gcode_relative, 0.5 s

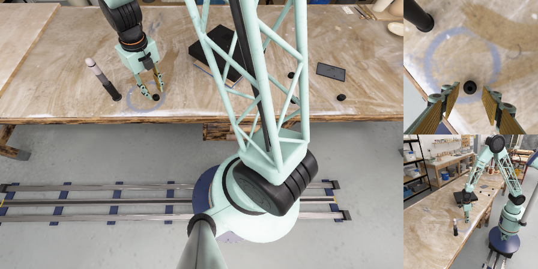R 593 167 57, 0 0 -100, 33 -94 0, 54. Base. Head -26 65. Camera 34 183 653, 38 -19 -91, -44 -90 0

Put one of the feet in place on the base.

G91 G1 X-1.0 Y0.4 Z-9.4
